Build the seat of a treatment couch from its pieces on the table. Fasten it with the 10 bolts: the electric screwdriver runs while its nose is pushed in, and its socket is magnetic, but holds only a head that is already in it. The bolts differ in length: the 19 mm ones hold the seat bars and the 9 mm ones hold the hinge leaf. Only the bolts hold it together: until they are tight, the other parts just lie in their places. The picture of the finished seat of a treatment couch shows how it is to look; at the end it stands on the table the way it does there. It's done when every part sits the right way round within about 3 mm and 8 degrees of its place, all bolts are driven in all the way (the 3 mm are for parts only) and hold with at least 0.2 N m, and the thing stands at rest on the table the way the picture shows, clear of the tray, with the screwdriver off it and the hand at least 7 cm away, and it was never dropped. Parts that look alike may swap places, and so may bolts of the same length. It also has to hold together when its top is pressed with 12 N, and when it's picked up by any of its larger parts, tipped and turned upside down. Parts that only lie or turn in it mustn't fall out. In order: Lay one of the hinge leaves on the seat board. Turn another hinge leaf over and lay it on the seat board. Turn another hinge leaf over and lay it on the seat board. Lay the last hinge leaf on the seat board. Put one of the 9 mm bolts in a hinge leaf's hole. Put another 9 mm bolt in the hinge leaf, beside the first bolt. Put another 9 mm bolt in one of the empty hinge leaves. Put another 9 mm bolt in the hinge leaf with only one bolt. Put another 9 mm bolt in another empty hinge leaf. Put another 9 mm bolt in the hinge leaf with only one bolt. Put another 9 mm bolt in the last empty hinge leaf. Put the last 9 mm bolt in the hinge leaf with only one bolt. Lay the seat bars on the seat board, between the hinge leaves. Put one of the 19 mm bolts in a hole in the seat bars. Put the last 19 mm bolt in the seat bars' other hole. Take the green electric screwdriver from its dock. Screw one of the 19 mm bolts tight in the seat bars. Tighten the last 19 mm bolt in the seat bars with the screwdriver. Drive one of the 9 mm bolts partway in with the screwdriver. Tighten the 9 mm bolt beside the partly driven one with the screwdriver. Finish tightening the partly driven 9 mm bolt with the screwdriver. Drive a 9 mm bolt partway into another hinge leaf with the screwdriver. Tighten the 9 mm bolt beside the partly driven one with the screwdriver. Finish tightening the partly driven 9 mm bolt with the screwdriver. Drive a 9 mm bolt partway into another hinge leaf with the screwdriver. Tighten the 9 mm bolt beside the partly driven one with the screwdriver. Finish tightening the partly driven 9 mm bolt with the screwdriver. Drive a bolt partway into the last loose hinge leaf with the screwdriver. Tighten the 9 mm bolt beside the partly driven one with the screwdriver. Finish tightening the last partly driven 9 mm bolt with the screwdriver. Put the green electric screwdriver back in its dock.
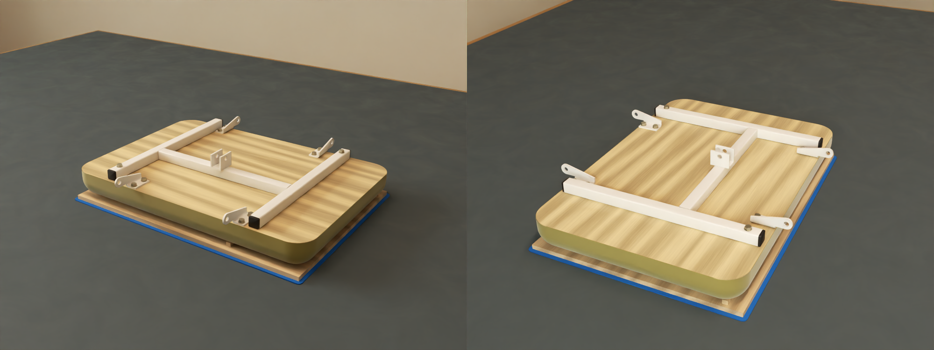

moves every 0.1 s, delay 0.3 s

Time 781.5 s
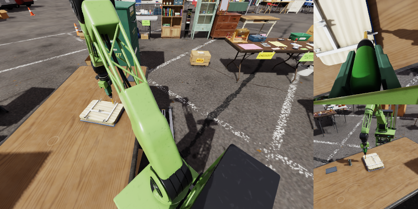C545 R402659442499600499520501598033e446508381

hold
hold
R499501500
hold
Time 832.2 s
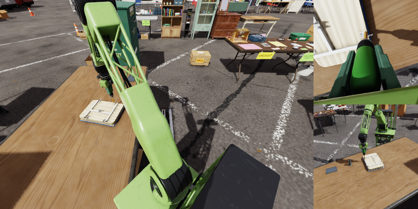C545 R403660445499600499520501598033e447510383

hold
hold
hold
hold
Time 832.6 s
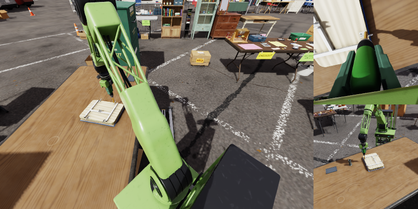C545 R403660445499600499520501598033e447510383

hold
hold
hold
hold
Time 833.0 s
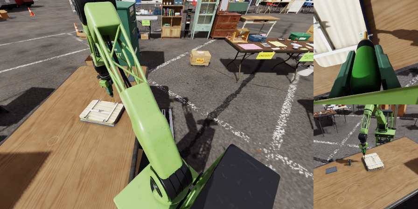C545 R403660445499600499520501598033e447510383

hold
hold
hold
hold
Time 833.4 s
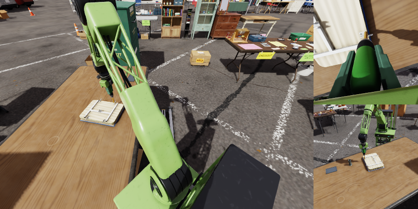C545 R403660445499600499520501598033e447510383

hold
hold
hold
hold
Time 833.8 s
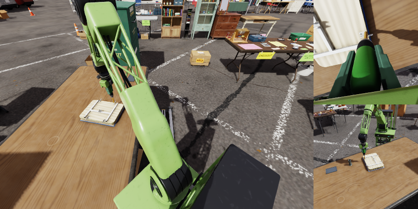C545 R403660445499600499520501598033e447510383

hold
hold
hold
hold
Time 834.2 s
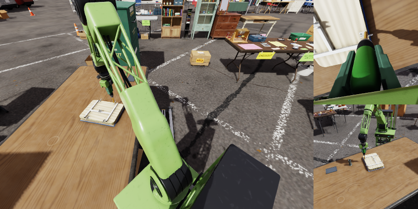C545 R403660445499600499520501598033e447510383

hold
hold
hold
hold
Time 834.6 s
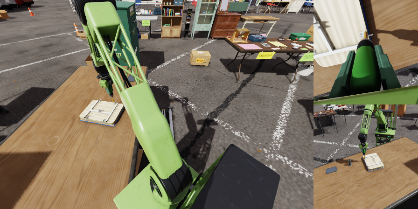C545 R403660445499600499520501598033e447510383

R500501500
R500500500
R500499500
R500497500
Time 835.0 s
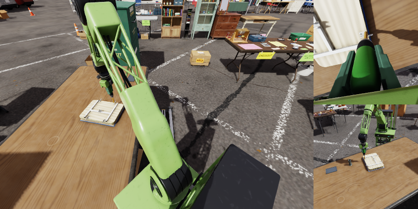C545 R403660445499600499520501598033e447510383

R499495499
R499492497
R498492494
R498496491
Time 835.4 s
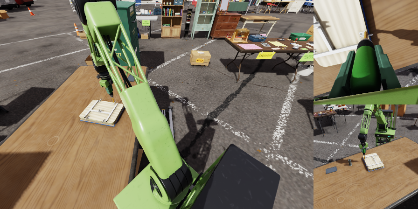C545 R403660445499600499520501598033e447509382

R498500491
R500502494
R500502498
R500502500
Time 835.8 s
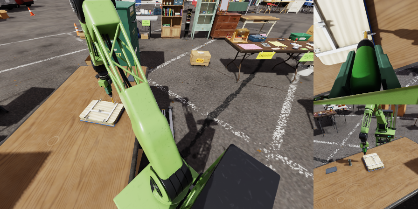C545 R402658442499600499520501598033e447507380

R500502500
R500502500
R500501500
R500501500
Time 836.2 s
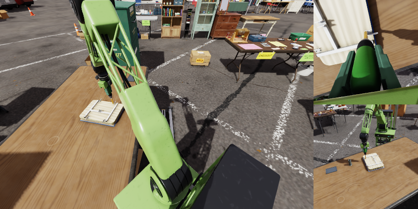C545 R402659441499600499520501598033e446508381

hold
R500501500
R500502500
R500503500
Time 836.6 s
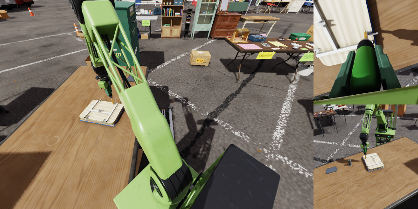C545 R402660441499600499520501598033e446508381

R500504500
R500504500
hold
hold
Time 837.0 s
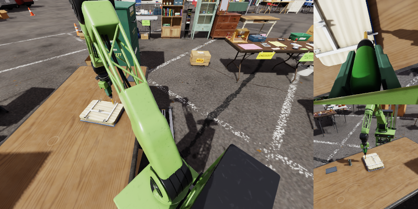C545 R402660442499600499520501598033e446508381

R500503500
hold
hold
R500503500
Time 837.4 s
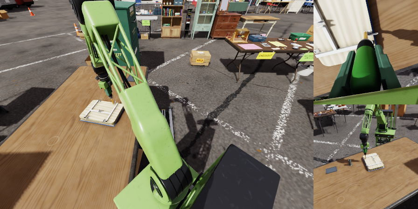C545 R402660442499600499520501598033e446509381

hold
hold
hold
hold
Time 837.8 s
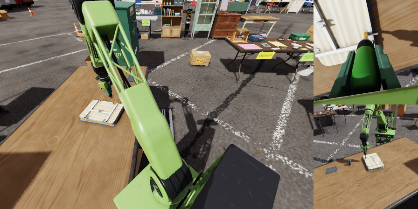C545 R402661442499600499520501598033e446509381

hold
hold
hold
R500504500
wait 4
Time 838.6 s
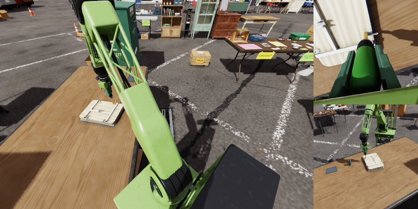C545 R402661442499600499520501598033e446509381

hold
hold
hold
hold
R500504500
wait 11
R500503500
R500502500
R500501500
R500500500
hold
hold
hold
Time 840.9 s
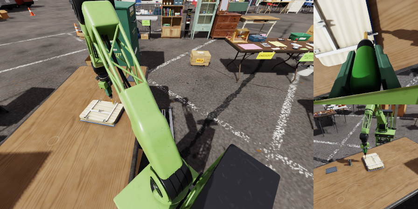C545 R402660442499600499520501598033e446508381

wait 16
R500501500
hold
R500499500
R500497500
R500495500
R499491500
R496486501
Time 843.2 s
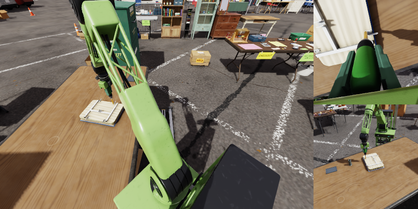C545 R403660441499600499520501598033e446508381

R491483502
R481484504
R470486506
R461492508
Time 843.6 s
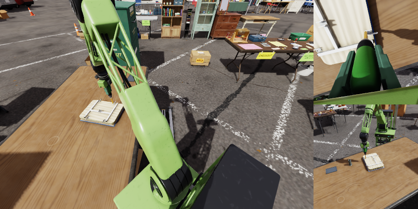C545 R402657442499600499520501598033e447507379

R457496509
R456499509
R456500509
R459503508
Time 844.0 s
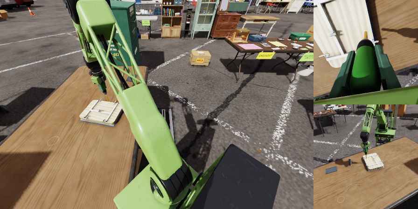C545 R390651444499600499520501598033e442508378

R464508507
R476509505
R488507503
R496503501
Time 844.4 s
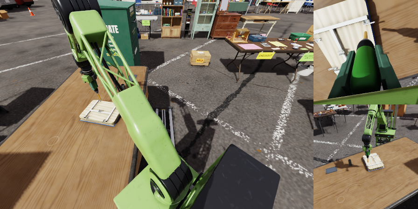C545 R370652448499600499520501598033e429519381

R499501500
hold
hold
hold
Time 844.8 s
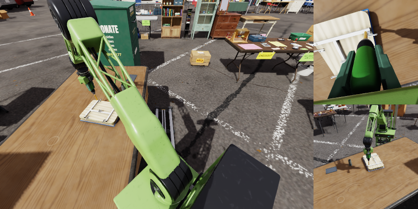C545 R365655449499600499520501598033e427521381

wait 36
R502500500
R504502499
R506504498
R506506498
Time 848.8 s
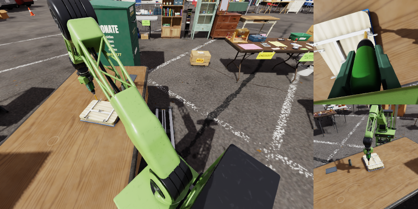C545 R365655449499600499520501598033e427521382

R504506499
R502505500
R500503500
R500502500
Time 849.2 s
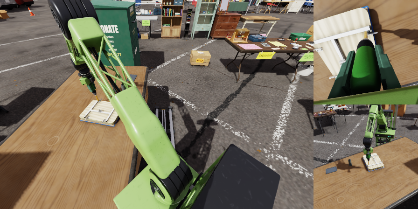C545 R367658449499600499520501598033e428521382

hold
R500502500
hold
R500501500
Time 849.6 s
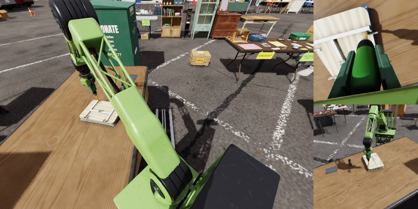C545 R367659449499600499520501598033e427522382

hold
hold
hold
hold
hold
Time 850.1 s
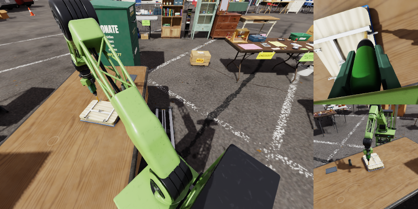C545 R367659449499600499520501598033e427522383

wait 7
R500502500
R500503500
R500503500
R500503500
hold
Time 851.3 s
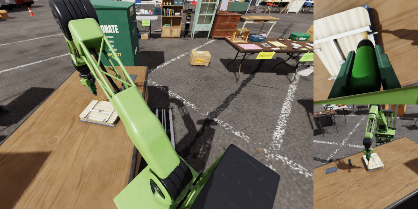C545 R367659449499600499520501598033e427522383

hold
hold
hold
hold
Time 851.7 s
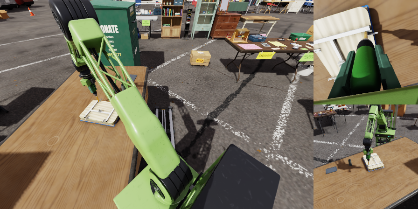C545 R367660449499600499520501598033e427522383

hold
R500501500
R500500500
R500500500
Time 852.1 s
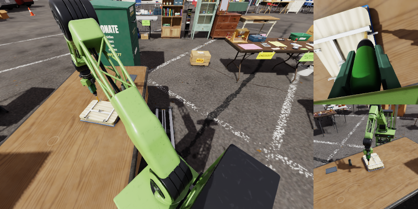C545 R367660449499600499520501598033e427522383

R500500500
hold
hold
hold
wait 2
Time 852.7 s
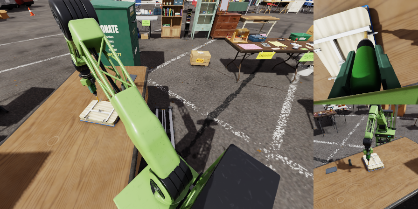C545 R367659449499600499520501598033e427522383

hold
hold
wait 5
R500499500
R500498500
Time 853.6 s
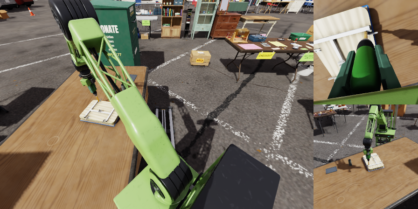C545 R367659449499600499520501598033e427522383

hold
hold
R500499500
hold
R500500501
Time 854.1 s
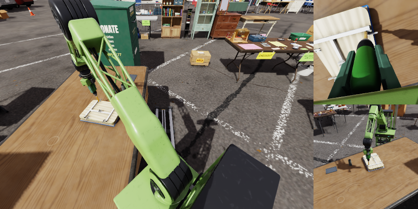C545 R368659449499600499520501598033e427522382

hold
R500501500
hold
hold
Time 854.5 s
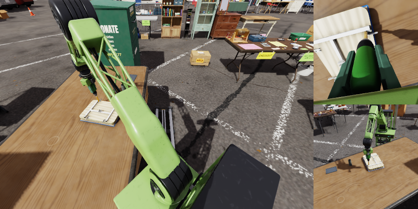C545 R367659449499600499520501598033e427522383

hold
hold
hold
hold
hold
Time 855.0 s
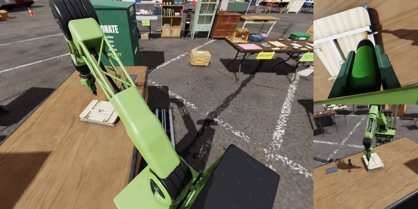C545 R367659449499600499520501598033e427522383

hold
hold
R500500500
R500498500
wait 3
R499499501
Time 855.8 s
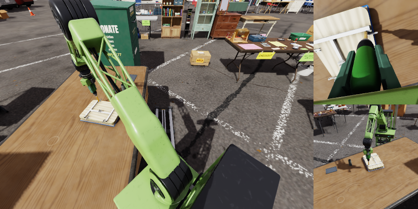C545 R368659449499600499520501598033e427522382

R499500500
R500501500
hold
hold
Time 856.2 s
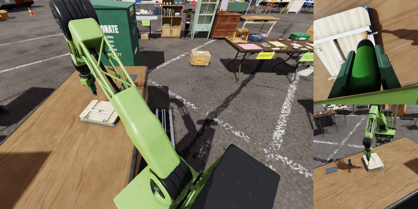C545 R367659449499600499520501598033e427522383

hold
hold
hold
hold
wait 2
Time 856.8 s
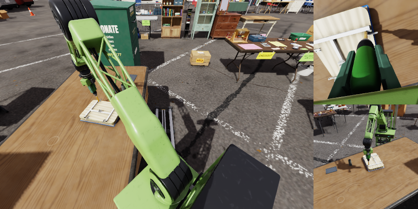C545 R367659449499600499520501598033e427522383

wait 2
R500500500
R500499500
R500498500
hold
R499498500
hold
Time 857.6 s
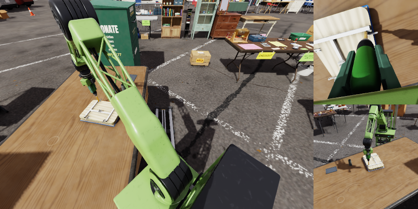C545 R367659449499600499520501598033e427522383

R499499500
R500500500
R500501500
hold
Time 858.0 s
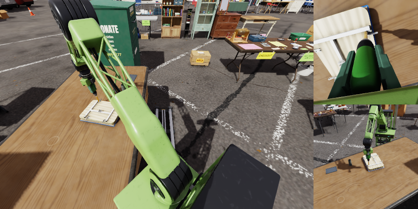C545 R367659449499600499520501598033e427522382

hold
hold
hold
hold
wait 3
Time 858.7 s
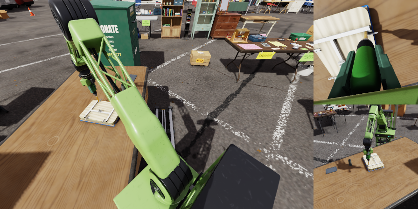C545 R367659449499600499520501598033e427522383

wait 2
R500499500
R500498500
R500498501
R499498501
hold
R500499500
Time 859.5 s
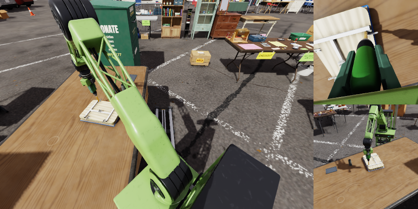C545 R367659449499600499520501598033e427522383

R500500500
hold
hold
hold
